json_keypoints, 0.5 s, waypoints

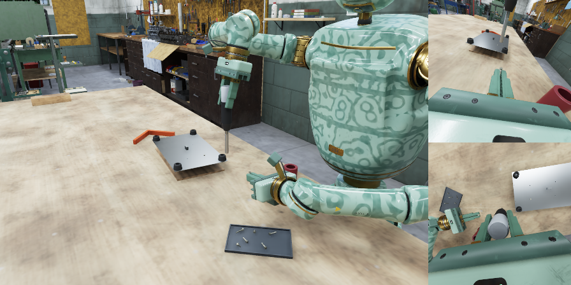R 510 -110 1018, 26 0 -97, 0 -100 0, 31. L 499 13 831, 0 -98 -20, -100 0 0, 2. Base. Camera 958 655 1251, -44 -82 -37, -88 48 -2
{"right": {"points": [478.9, -109.2, 1134.2, 510.3, -84.0, 1018.3, 510.2, -135.2, 1018.5]}, "left": {"points": [499.0, 131.0, 854.7, 488.1, 13.4, 830.9, 509.9, 13.4, 830.9]}, "base": [0.0, 0.0, 0.000]}

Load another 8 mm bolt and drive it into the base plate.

{"right": {"points": [473.0, -9.7, 1152.4, 504.7, 0.8, 1036.7, 504.7, -19.7, 1036.6]}, "left": {"points": [498.9, 131.2, 854.8, 487.3, 13.6, 831.0, 510.6, 13.6, 830.9]}, "base": [0.0, 0.1, 0.000]}
